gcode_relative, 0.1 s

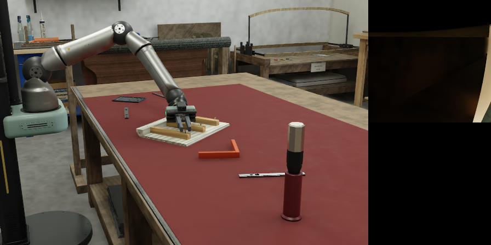R 511 -476 47, -19 -94 -29, 98 -19 -2, 18. Base. Camera -23 -1872 496, 34 90 -28, 93 -36 -2

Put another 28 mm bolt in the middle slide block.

G91 G1 X-0.4 Y-0.1 Z2.1
